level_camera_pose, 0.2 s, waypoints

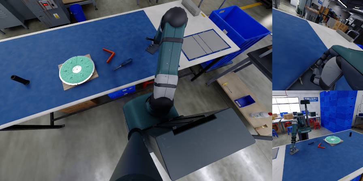R 165 695 776, -22 96 18, 41 -8 91, 4, tips 18 33 106, 18 61 108, 6 44 74. Base. Camera 716, 0 93 36, 100 0 0
R541674444478596518541492591004t500500500i500500500m500500500 B500500500

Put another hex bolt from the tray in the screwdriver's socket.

R539677445478596518540492591004
